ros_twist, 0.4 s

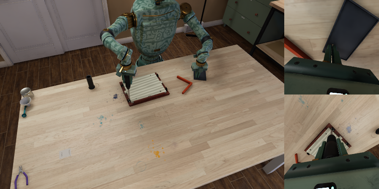R 628 -393 206, -1 0 -100, -50 -87 0, 33. L 557 177 16, 0 0 -100, 29 96 0, 5. Base. Camera 1466 -570 1030, -64 20 -74, 32 95 -1

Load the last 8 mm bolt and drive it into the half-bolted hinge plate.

right_twist: {linear: {x: 0.000, y: 0.000, z: 0.000}, angular: {x: 0.00, y: 0.00, z: 0.00}}
right_gripper: {position: 0.000}
left_twist: {linear: {x: -0.008, y: 0.003, z: -0.001}, angular: {x: 0.00, y: 0.01, z: 0.00}}
left_gripper: {position: 0.007}
cmd_vel: {linear: {x: 0.000, y: 0.000}, angular: {z: 0.000}}
